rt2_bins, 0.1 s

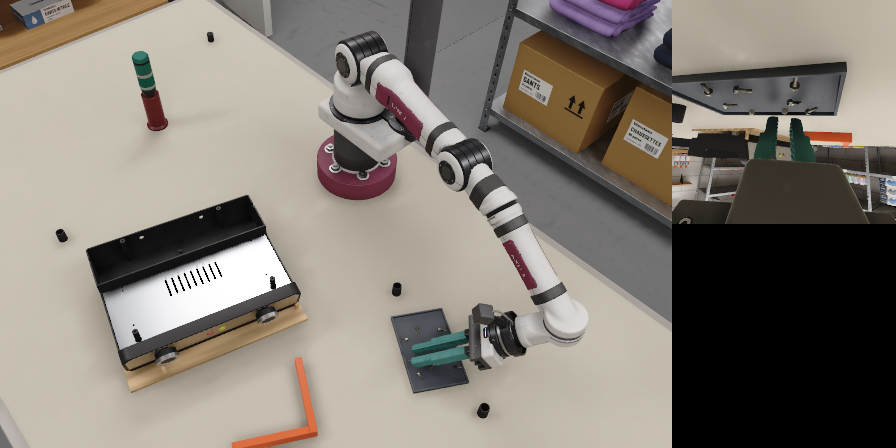R 233 407 27, 54 -60 -59, 75 66 0, 12. Camera 692 695 970, -44 -48 -76, -75 66 1

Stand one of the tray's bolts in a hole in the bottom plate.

0 128 128 126 128 128 133 215
